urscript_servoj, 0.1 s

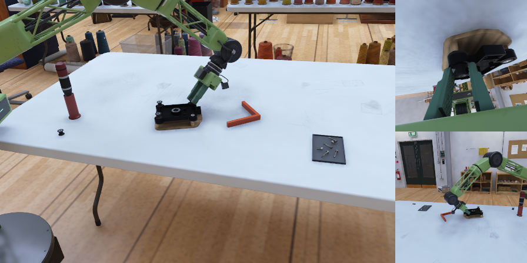R joints -17 64 68 -7 91 -8, 883 214 49, -62 -32 -72, 45 -89 0, 25. Torso joints 616. Base. Camera 946 -993 653, -3 85 -52, 100 0 -7
servoj([-0.2890, 1.1173, 1.1851, -0.1213, 1.5886, -0.1340])
rq_move(193)
set_torso([0.616])
set_base([0.000, 0.000, 0.0000])

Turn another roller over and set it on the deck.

servoj([-0.2889, 1.1177, 1.1853, -0.1215, 1.5870, -0.1339])
rq_move(167)
set_base([0.000, 0.000, -0.0003])
